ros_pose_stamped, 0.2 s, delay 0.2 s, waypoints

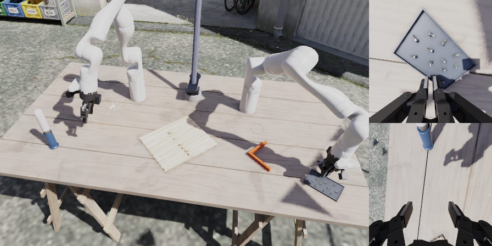R 458 -436 185, 14 -20 -97, -98 -13 -12, 70. L 497 666 45, -9 -2 -100, 16 -99 0, 8. Camera 1323 159 1017, -72 -12 -68, -16 99 0
right_pose: {position: {x: 0.4582, y: -0.4356, z: 0.1847}, orientation: {x: 0.741, y: -0.660, z: 0.121, w: 0.027}}
right_gripper: {position: 0.0704}
left_pose: {position: {x: 0.4974, y: 0.6665, z: 0.0447}, orientation: {x: 0.996, y: 0.079, z: -0.047, w: 0.005}}
left_gripper: {position: 0.0077}

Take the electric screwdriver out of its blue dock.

right_pose: {position: {x: 0.4825, y: -0.5228, z: 0.2047}, orientation: {x: 0.802, y: -0.576, z: 0.140, w: 0.081}}
left_pose: {position: {x: 0.4976, y: 0.6663, z: 0.0445}, orientation: {x: 0.996, y: 0.075, z: -0.045, w: 0.005}}
left_gripper: {position: 0.0088}
